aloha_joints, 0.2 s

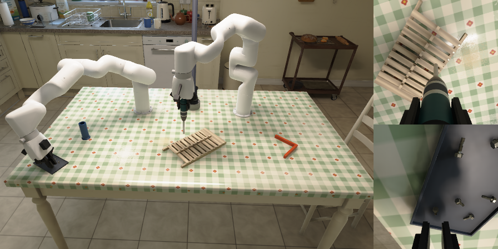R joints -40 59 7 57 12 73 59, 627 -670 47, 5 32 -95, -99 16 0, 13. L joints 34 9 13 101 -2 71 32, 424 -42 263, 1 1 -100, -27 -96 -1, 34. Camera 1507 12 891, -82 -3 -57, -4 100 1
[0.590, 0.152, 0.224, 1.759, -0.040, 1.234, 0.552, 0.39, -0.697, 1.032, 0.115, 0.996, 0.204, 1.274, 1.023, 0.15]

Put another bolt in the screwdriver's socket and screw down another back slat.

[0.590, 0.151, 0.224, 1.757, -0.040, 1.236, 0.552, 0.00, -0.696, 1.038, 0.115, 1.005, 0.205, 1.259, 1.020, 0.12]
